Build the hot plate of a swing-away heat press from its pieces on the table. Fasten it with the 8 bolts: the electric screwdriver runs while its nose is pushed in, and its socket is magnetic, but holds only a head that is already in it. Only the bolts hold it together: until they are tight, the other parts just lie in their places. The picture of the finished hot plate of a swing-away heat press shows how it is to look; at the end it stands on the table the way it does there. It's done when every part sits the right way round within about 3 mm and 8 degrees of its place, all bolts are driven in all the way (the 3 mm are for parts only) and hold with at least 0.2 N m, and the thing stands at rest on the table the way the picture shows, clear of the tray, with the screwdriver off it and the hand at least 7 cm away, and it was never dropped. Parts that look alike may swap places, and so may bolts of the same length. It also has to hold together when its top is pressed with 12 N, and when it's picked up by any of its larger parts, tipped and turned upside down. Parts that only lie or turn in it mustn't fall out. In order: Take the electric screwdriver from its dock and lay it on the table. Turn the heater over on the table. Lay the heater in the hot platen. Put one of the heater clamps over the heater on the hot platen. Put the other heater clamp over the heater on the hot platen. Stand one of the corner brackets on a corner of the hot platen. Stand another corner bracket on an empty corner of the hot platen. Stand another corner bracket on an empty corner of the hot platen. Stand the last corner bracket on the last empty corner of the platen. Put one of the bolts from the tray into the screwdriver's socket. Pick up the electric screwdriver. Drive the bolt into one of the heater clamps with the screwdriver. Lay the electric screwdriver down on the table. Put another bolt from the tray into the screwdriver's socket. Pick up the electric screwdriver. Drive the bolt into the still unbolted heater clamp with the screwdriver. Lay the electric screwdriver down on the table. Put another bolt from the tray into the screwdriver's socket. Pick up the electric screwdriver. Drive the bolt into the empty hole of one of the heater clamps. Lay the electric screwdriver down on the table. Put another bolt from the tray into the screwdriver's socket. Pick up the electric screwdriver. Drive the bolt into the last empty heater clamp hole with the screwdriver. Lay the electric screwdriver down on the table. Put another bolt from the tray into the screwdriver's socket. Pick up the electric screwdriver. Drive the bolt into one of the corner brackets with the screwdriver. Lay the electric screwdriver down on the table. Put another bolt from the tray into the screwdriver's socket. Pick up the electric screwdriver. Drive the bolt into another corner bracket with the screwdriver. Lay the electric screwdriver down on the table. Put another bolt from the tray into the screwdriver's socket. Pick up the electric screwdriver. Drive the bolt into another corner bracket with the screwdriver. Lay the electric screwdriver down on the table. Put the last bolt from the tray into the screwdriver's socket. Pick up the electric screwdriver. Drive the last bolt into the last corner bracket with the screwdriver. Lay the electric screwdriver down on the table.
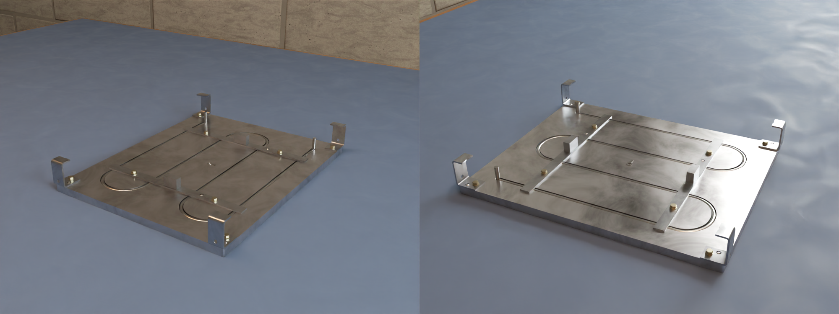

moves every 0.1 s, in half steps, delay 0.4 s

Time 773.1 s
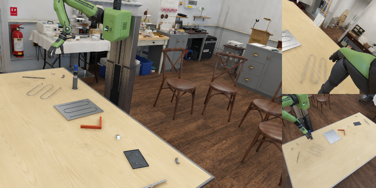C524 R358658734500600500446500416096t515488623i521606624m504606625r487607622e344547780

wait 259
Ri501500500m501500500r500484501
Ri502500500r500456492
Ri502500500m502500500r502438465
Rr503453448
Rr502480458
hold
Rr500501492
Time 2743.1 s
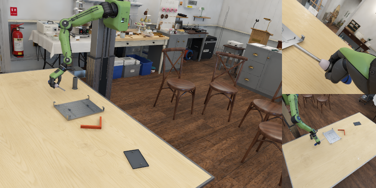C524 R364708699493600497433493426007t514537622i524559624m507559623r489544556e367600756

R456498533502512500500 B539498448
R443498549502514502500 B549496434
R446498554502516500500 B557495425
R457498547502514500500i497488495 B563494419
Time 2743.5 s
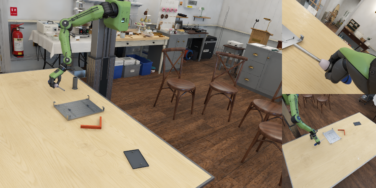C524 R363708700493600497431493428007t514537622i524559624m507559623r489544556e368600755

R474498534 B567493417
R486498522502506500500 B568493417
R497500506500502500500t502521492i499487496m499490495 B566493423
R503500492 B561494429
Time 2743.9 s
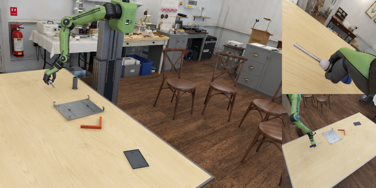C524 R348708714493600500414494449007t514537622i524559624m507559623r489544556e370597759

R508500479500496500500 B554495439
R512498468500492500500i498486495 B544496451
R516498454500490500500 B534497465
R518498444498488502500i498487495 B521497479
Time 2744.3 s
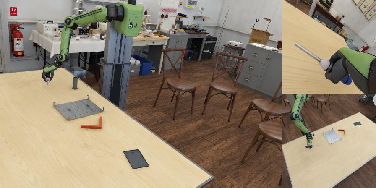C524 R343708725493600502404494473007t514537622i523559624m506558623r489544556e375595762

R521498437498486502500t503522491 B509498494
R522498441498486500500
R520498455498490500500
R510498477
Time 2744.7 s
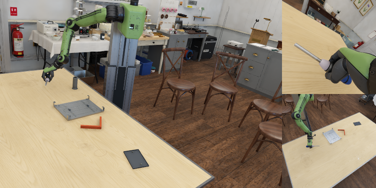C524 R344708721493600503402493481007t514537623i523558624m506558623r489544556e380597759

hold
hold
hold
R502496500
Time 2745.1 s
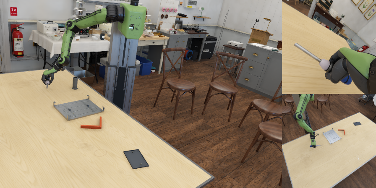C524 R348708709492600501404493473007t514537622i523558624m506558623r489544556e381600754

hold
R502498498
R502498500 B500500500
hold
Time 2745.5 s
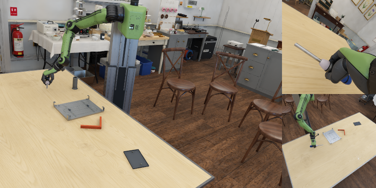C524 R348708709492600501404493474007t514537622i523558624m506558623r489544556e381600754

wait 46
R500500500
R498506502
R495518505502502500500
R495532507502504500500
R497540506502506500500
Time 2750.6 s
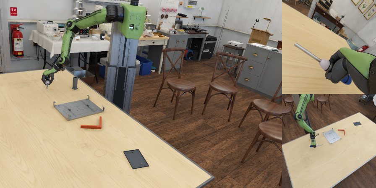C524 R348708709492600501404493474007t514537622i523558624m506558623r489544556e381600755

R501538504502504498500
R504532503502502498500
R504524503502502498500
R502518500
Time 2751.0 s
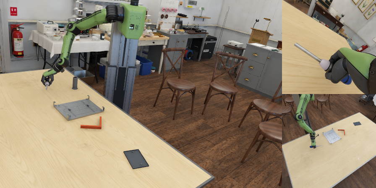C524 R347712710493600502403493475007t514537622i523558624m506558623r489544556e384605755

R500512500
R500508500
R500502500
hold
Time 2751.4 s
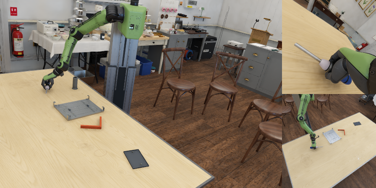C524 R347720710494600504403495477007t514537622i523558624m506558623r489544556e389613754

hold
hold
hold
R500500502500500500500t501515495i499491497m500494497
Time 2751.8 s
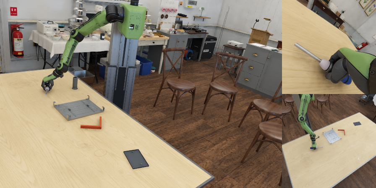C524 R347722710495600505403496478007t514537622i523558624m506558623r489544556e391615754

Rt500503499i500498499m500498499
Rt500499500i500501500m500501500
Rt500498500i500501500m500502500
Rt500499500m500500499
Rt500498500i500501500m500501500
Rt500497501m500502500
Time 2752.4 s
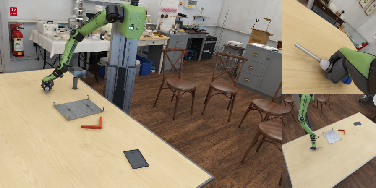C524 R347722710495600505403496478009t514536623i523560624m506559624r489544556e391615753

Ri499501500
Rt500495500i499503499m500503499
Rt499494500
Rt499494500i500502500m499502499
R502498498t499495501
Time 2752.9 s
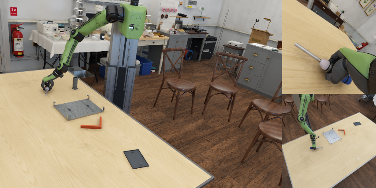C524 R347722711495600505403496478012t514535622i523562624m506561624r489544556e391615754

Rt500491502i501504501m499503501r500499503
Rt501490502i501505501m500504501r500499505
Rt501483502i501511501m500510501r500499505
Rt502481501i501512500m501511500r500499505
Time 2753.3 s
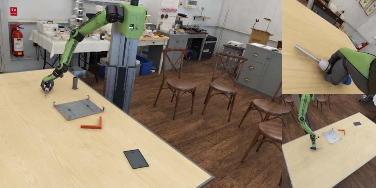C524 R347722711495600505403496478019t514531622i522565624m506565623r489544556e391615754

Rt502481501i501506500m501509500r500499504
Rt501485501i501500500m501502501r500498504
Rt501482500i500503500m500504501
Rt501481499i499505500m500504500
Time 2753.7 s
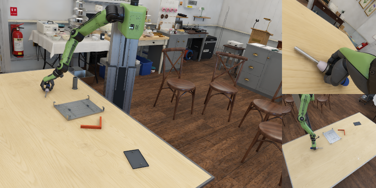C524 R347722711494600505403496478032t514525623i523572625m505571625r490542560e390615754

Rm500504500
Rt500485499i500502500
hold
Rt500490500
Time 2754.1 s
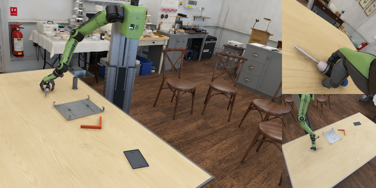C524 R347721711494600505403496478050t515514624i524578625m506579625r490540565e390615754

Rt499490500
Rt499491500
hold
hold
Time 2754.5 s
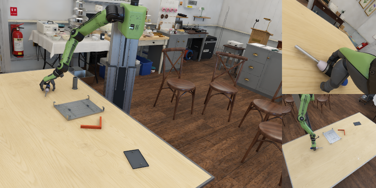C524 R347721711495600504403496478062t516507624i524583625m506583625r490540566e390615754

Rt498489499
hold
R495494495t497489500
R496480497500500502500t497490500
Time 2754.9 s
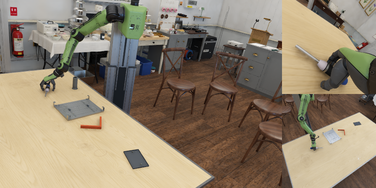C524 R348721711495600504403496478059t517510624i524583625m506583625r490540566e390615754

R494462497499498504500
R493446495497498506500t500504500
R496448497497498504500t501508501
R500458498497498504500t501508501
R502476500t501505500
